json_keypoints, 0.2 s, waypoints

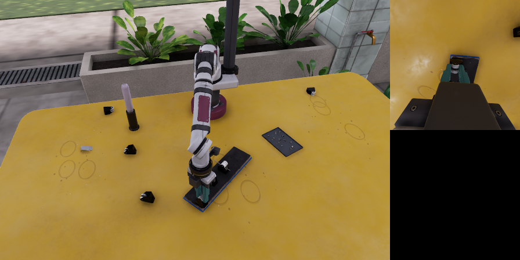R 522 -135 56, 1 2 -100, -77 -63 -2, 18. Camera 1053 -237 860, -73 11 -68, 18 98 -2
{"arm": {"points": [521.3, -138.0, 176.3, 536.8, -123.3, 56.7, 507.5, -147.2, 56.0]}}

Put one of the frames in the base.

{"arm": {"points": [521.4, -138.2, 176.1, 530.0, -129.2, 56.3, 514.5, -141.9, 55.9]}}
